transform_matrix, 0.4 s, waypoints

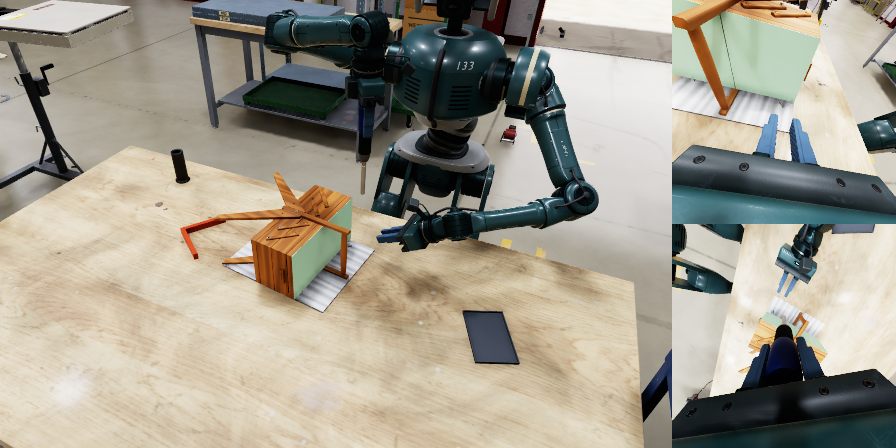R 426 -78 396, -1 1 -100, 81 59 0, 35. L 400 -19 89, -7 -86 -51, -100 8 0, 18. Base. Camera 1315 269 860, -72 -34 -61, -43 90 1
right matrix: -0.589 0.808 -0.005 0.426 0.808 0.589 0.010 -0.078 0.011 0.002 -1.000 0.396; gripper: 0.035
left matrix: -0.045 -0.996 -0.072 0.400 -0.508 0.085 -0.857 -0.019 0.860 -0.002 -0.510 0.089; gripper: 0.018
base: 0.000 0.000 0.000

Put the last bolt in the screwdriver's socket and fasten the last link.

right matrix: -0.590 0.808 -0.008 0.426 0.808 0.590 0.008 -0.161 0.011 -0.002 -1.000 0.414; gripper: 0.001
left matrix: -0.057 -0.995 -0.081 0.392 -0.571 0.099 -0.815 -0.074 0.819 -0.001 -0.574 0.052
